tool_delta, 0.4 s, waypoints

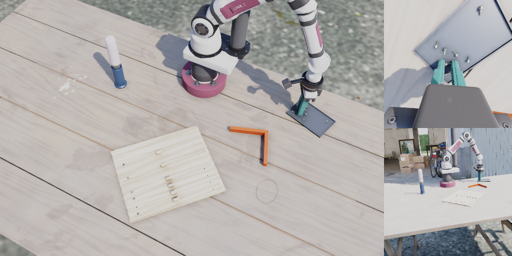R 388 1074 794, 0 100 0, -2 0 -100, 12. Camera 1091, 0 83 56, 100 0 0

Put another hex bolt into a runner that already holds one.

R501498500500500480497
